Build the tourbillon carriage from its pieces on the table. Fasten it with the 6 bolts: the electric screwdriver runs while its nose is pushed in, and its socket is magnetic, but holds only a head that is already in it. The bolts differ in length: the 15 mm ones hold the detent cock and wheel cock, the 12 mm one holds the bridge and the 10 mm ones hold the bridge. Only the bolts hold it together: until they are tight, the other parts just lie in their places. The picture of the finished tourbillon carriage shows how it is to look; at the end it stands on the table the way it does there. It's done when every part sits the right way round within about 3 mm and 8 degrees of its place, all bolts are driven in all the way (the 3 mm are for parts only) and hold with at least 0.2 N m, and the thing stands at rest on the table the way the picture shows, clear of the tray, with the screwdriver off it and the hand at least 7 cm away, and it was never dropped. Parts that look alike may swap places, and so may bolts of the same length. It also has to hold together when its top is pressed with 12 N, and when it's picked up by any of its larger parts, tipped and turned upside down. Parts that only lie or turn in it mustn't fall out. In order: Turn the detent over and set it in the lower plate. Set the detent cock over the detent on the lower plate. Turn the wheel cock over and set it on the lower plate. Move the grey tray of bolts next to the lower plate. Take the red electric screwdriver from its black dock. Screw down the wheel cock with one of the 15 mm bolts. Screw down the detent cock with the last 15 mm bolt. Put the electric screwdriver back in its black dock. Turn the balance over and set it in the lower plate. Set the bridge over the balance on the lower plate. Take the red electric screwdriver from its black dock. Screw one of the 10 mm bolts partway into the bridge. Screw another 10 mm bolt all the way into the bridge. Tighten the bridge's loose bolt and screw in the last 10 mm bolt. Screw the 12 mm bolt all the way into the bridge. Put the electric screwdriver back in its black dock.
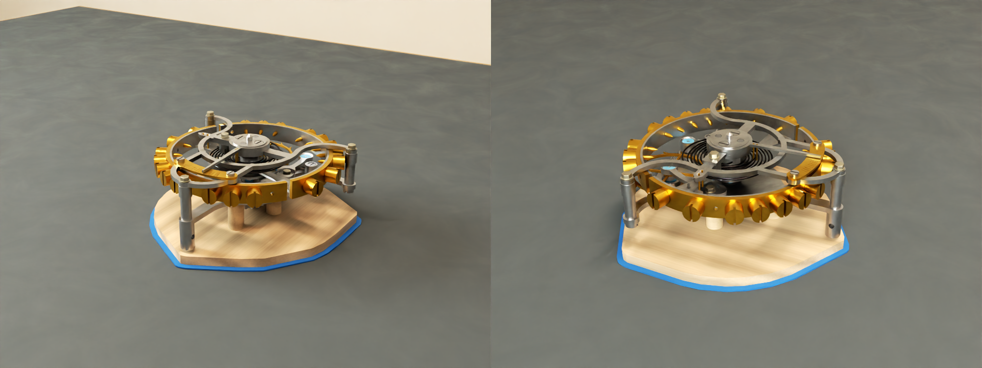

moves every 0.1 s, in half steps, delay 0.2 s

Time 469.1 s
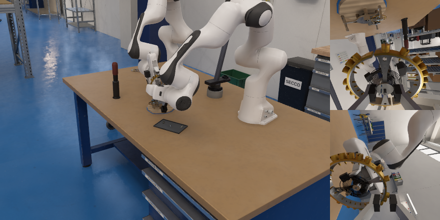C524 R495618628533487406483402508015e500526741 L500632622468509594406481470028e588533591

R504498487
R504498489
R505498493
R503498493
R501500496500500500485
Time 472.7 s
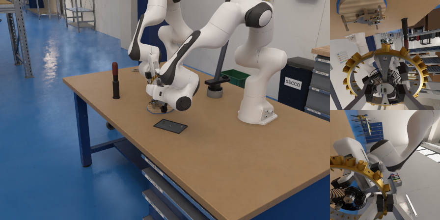C524 R497617624533486407482402509006e500528739 L500632622468509594406481470038e588533591

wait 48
R496500509
R491504524
R489508537513500516500
R494510544532500537500
R502502540548498556500
R505506538558494566500
R506504531561486570500
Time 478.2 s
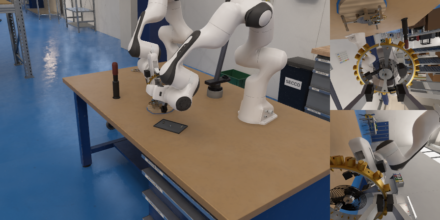C524 R495619632534505406499400494006e505521749 L500632622468509594406481470038e588533591

R506506529560480566500 L500500500
R503504526551478561500
R503506526539476553500
R503508524531474545500
R505510526530472541500
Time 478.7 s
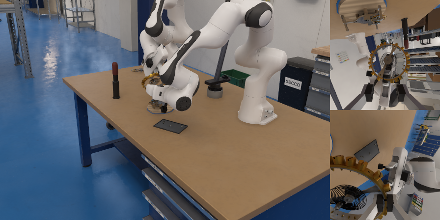C524 R496621640527566429555429455006e515517756 L500632622468509594406481470038e588533591

R506514529529464543500
R509520535527454544500
R510530541527444544500
R511538547527434542500
R512546553526422540500
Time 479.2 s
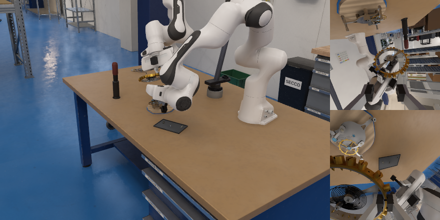C524 R498626648516589457589468466006e516516759 L500632621468509594406481470038e588533591

R513552557523416536500
R514554558520412531500
R514556560519410525500
R514556560518412521500
R513558557520416517500
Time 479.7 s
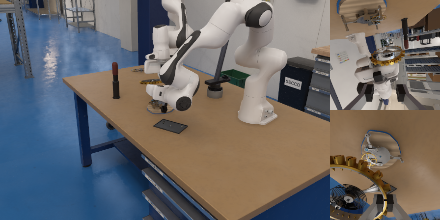C524 R501639662506599484593500536006e515517758 L500632621468509594406481470038e588533591

R511558547517426513500
R507560533512450508500
R506556519505474503500
R504548507502490502500
R500534502
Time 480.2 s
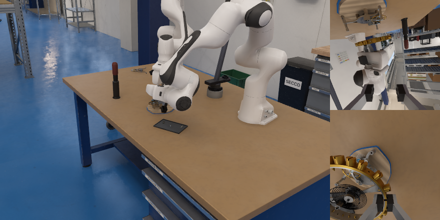C524 R504655674500600501554500584006e512520750 L500632621468509594406481470038e588533591

R500516500
hold
hold
hold
R500496500498498500500
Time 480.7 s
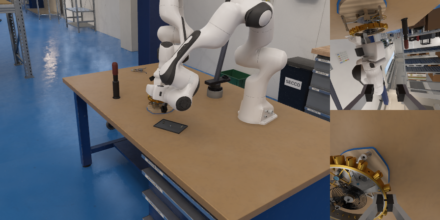C524 R504661675499600502552499586006e511522746 L500632621468509594406481470038e588533591

hold
hold
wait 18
R500504498496500503500
R499510496494500503500
R499514496
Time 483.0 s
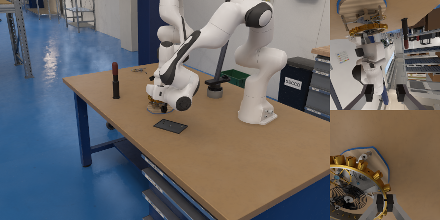C524 R504661675499600501551499586006e511522746 L500632621468509594406481470038e588533591

R499512496496500501500
R500512498496500501500
R500510500
R500508500496500501500
R500506500
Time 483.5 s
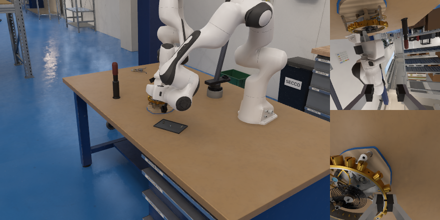C524 R504664674498600499551502586006e510524743 L500632621468509594406481470038e588533591

R500502500498500500500
R498502500
hold
R500502500
hold
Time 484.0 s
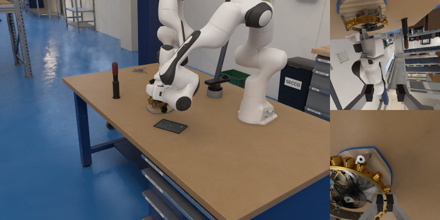C524 R504666674498600498550503586006e510524742 L500632621468509594406481470038e588533591

hold
hold
hold
Re484502501
hold
hold
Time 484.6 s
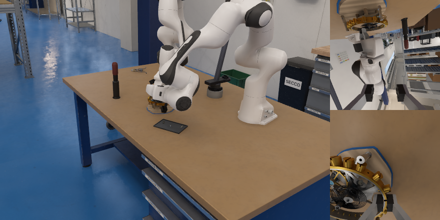C524 R504666674498600497551504586006e509524742 L500632621468509594406481470038e588533591

hold
hold
hold
hold
hold
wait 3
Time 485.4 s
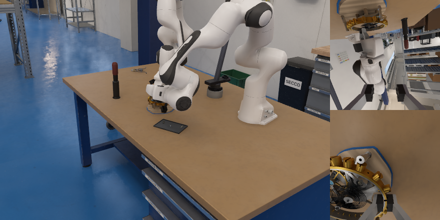C524 R504666674498600497551504586006e508524742 L500632621468509594406481470038e588533591

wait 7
R500500502
hold
hold
R498500500
R498498498
hold
R500500498
R502500498
R504500499
hold
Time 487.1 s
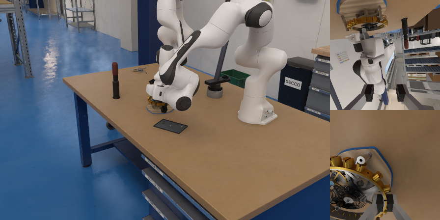C524 R504666674498600497551503586006e508525742 L500632621468509594406481470038e588533591

R502500502
R498498502
hold
R498498498
hold
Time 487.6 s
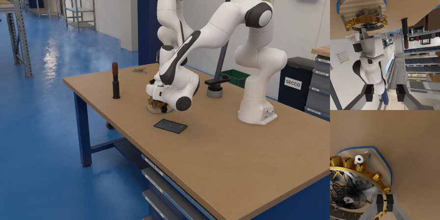C524 R504666674498600497550503586006e508524742 L500632621468509594406481470038e588533591

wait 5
Re482502502
hold
hold
hold
hold
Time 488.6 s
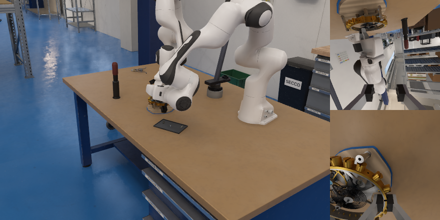C524 R504666674498600498550503586006e505525742 L500632621468509594406481470038e588533591

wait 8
R500500500500500500514
R500500500500500500506
hold
hold
hold
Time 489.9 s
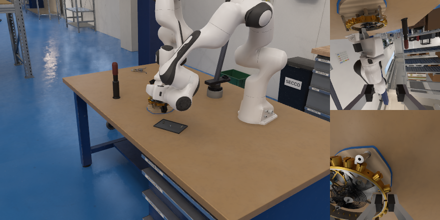C524 R504666674498600498550503586012e505525742 L500632621468509594406481470038e588533591

hold
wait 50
R498494500
R498480498
R496458499
R496434499500502500500
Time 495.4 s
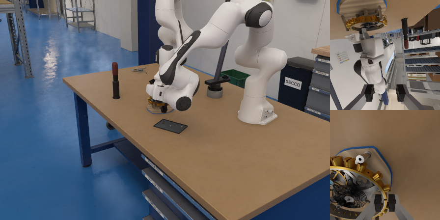C524 R504665674498600498550503586012e506524743 L500632621468509594406481470038e588533591

R483422509502506500500
R462420524502510500500
R438424539502516500500
R428428549502518500500
R423430552502520500500
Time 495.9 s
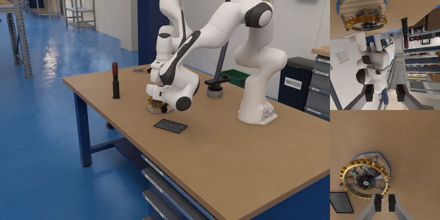C524 R496646678498600498556503583012e515516761 L500632621468509594406481470038e588533591

R421434552502522500500
R421436554502522500500
R423442566502524500500
R428446577502526500500
R433456585502530500500
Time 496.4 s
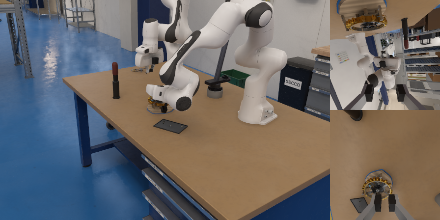C524 R477629692499600499571502571012e525513779 L500632621468509594406481470038e588533591

R440462589502532502500
R444472597504532501500
R447476602504532501500
R449482606502532500500
R454486609502534500500
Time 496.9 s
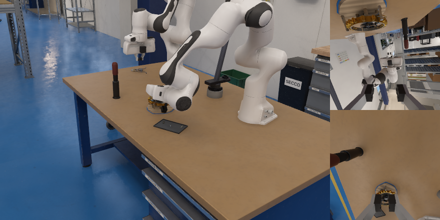C524 R461620716499600500587501549012e536515792 L500632621468509594406481470038e588533591

R460492610504534501500
R463496611504534501500e548516505
R464498615502534502500
R464500617504534499500
R468504616504534501500
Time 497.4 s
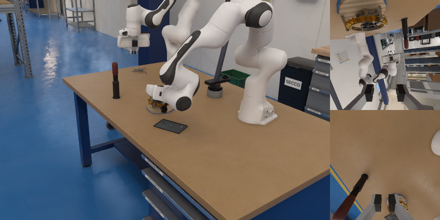C524 R452618741499600501597501524012e546518796 L500632621468509594406481470038e588533591

R469508614504534501505
R474510615504534501500
R477512613504534501504
R479516610502534502500
R483522611502534502500
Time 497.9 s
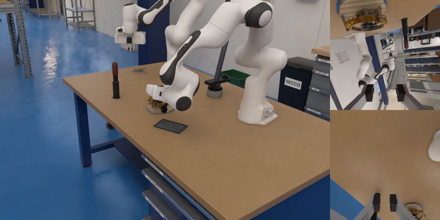C524 R443620773499600503600501491016e551520791 L500632621468509594406481470038e588533591

R486526617504534501503
R493530618505532503508
R498536616505530503500
R506542611504530501506
R511550608504530501500
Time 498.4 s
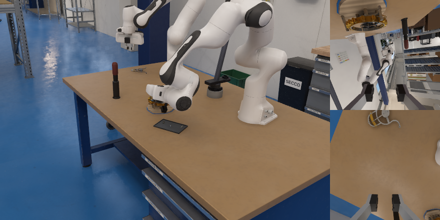C524 R441626802499600504593503464024e543517787 L500632621468509594406481470038e588533591

R518558602502526502509
R527564595502524502500
R533568587504522501509
R541570582504520501500
R542574579502520502509
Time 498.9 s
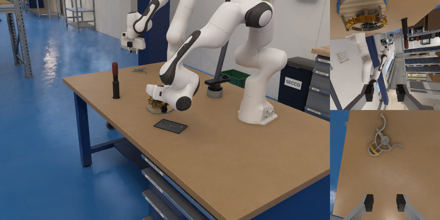C524 R446641827499600506582504443048e526513789 L500632621468509594406481470038e588533591

R541574575502520502500
R535574566502516502503
R526570550502512502500
R516564531502508500500
R507554517e426528529
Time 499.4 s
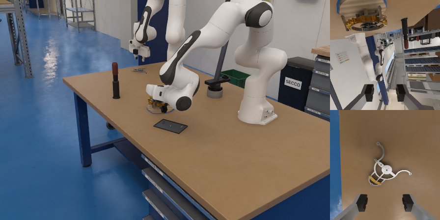C524 R455659844499600506573505432060e501516797 L500632621468509594406481470038e588533591

R503542506
hold
R500506500502500500500 L500500500
hold
hold
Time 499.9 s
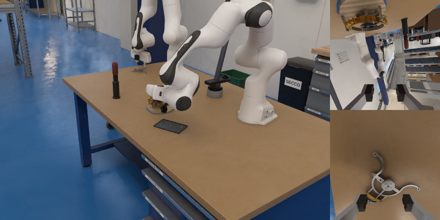C524 R456667846499600507572505431060e491521801 L500632621468509594406481470038e588533591

hold
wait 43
R498510502
R497526505502498500500
R497536505502496498500
R497534505502496500500
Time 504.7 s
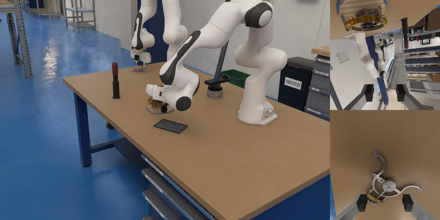C524 R455669847500600508572506431060e488522803 L500632621468509594406481470038e588533591

R497524505
R500518502
R500512500
R502510500
R500508500
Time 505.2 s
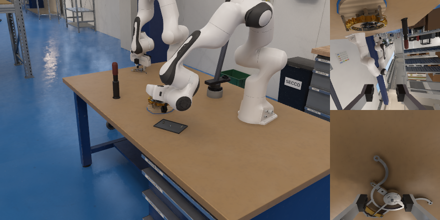C524 R455676848500600509573506432060e482527808 L500632621468509594406481470038e588533591

R498506502500500500460
R500504500500500500460
R500500500500500500460
R500500500500500500490
R500500500500500500490
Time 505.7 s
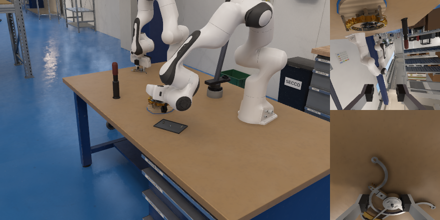C524 R455677848500600509573506432053e482528809 L500632621468509594406481470038e588533591

R500500500500500500490
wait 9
Re508500509
hold
hold
hold
hold
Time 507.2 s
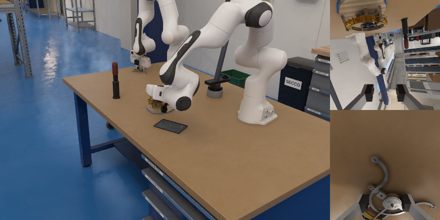C524 R455677848500600509573506432053e482528810 L500632621468509594406481470038e588533591

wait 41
R500498500
R500484500
R500466500
R497444494
R497430484
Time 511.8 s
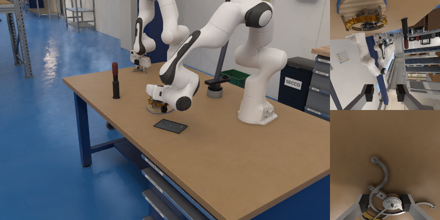C524 R455675848500600509573506432053e485525808 L500632621468509594406481470038e588533591

R487420464
R481418443
R478420429
R479422425
R478422421e618490456
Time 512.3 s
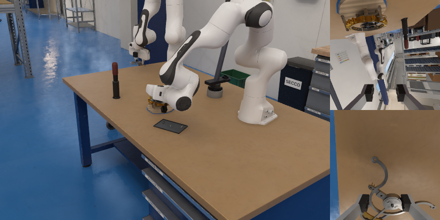C524 R452657839500600509573506432053e509515795 L500632622468509594406481470038e588533591

R477424417
R477424417
R477424415
R481426412498494498500
R484430407498488498500
